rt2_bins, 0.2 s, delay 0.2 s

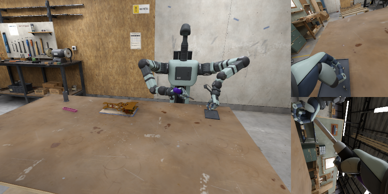R 589 -7 160, 75 50 -43, -4 69 73, 0, tips 30 53 86, 17 30 59, 4 29 59, -8 26 55. L 472 170 44, 7 -52 -85, -92 -36 15, 0, tips 15 -33 90, 16 -43 92, 6 -37 53, -9 -36 47. Base. Camera 1588 -126 526, -93 -14 -34, -15 99 0

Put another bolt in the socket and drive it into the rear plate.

0 126 146 122 128 128 128 255 128 128 128 128 128 128 128 128 128 128 128 128 124 128 133 112 133 135 254 128 128 128 128 128 128 128 128 128 128 128 128 128 128 128
